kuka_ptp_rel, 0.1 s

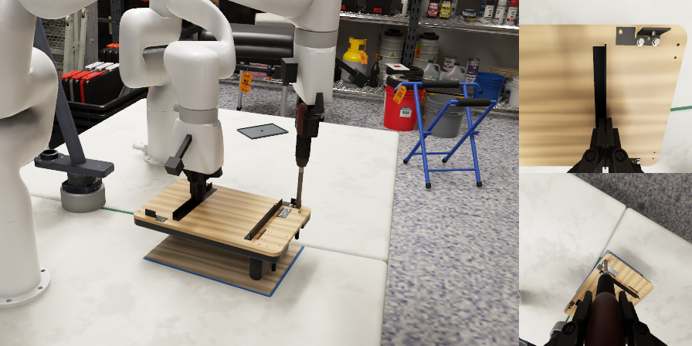R joints 6 14 28 92 -2 74 6, 520 -36 290, -2 8 -100, 47 -88 -8, 34. L joints 35 7 23 127 -4 46 -38, 311 -61 124, 0 0 -100, -99 14 0, 1. Camera 670 -1010 610, -22 89 -40, 96 26 5

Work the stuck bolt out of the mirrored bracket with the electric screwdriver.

R: GRIP(0.0)
L: GRIP(0.0)
